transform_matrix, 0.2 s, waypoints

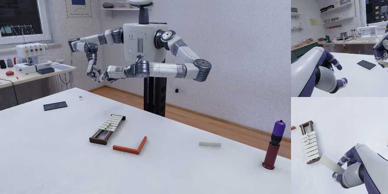R 410 -72 215, -26 67 -69, 84 -20 -51, 4, tips 16 34 124, 16 62 125, 6 45 63, -11 43 56, -22 42 51. L 512 109 276, -9 -68 -73, -63 60 -49, 12, tips 15 -28 125, 15 -66 125, 6 -43 74, -10 -40 66, -22 -39 60. Base. Camera 1266 907 617, -75 -54 -38, -59 81 1
right matrix: 0.483 0.836 -0.261 0.410 0.712 -0.201 0.672 -0.072 0.510 -0.510 -0.693 0.215; gripper: 0.004; thumb: 0.016 0.034 0.124; index: 0.016 0.062 0.125; middle: 0.006 0.045 0.063; ring: -0.011 0.043 0.056; little: -0.022 0.042 0.051
left matrix: -0.770 -0.632 -0.090 0.512 -0.414 0.602 -0.682 0.109 0.485 -0.488 -0.726 0.276; gripper: 0.012; thumb: 0.015 -0.028 0.125; index: 0.015 -0.066 0.125; middle: 0.006 -0.043 0.074; ring: -0.010 -0.040 0.066; little: -0.022 -0.039 0.060
base: 0.000 0.000 0.000

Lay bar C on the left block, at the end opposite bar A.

right matrix: 0.553 0.798 -0.239 0.417 0.603 -0.185 0.776 -0.058 0.575 -0.573 -0.584 0.230; gripper: 0.000; thumb: 0.016 0.045 0.121; index: 0.018 0.051 0.121; little: -0.021 0.041 0.051
left matrix: -0.750 -0.655 -0.094 0.498 -0.346 0.510 -0.788 0.104 0.564 -0.558 -0.609 0.274; gripper: 0.013; index: 0.015 -0.067 0.125
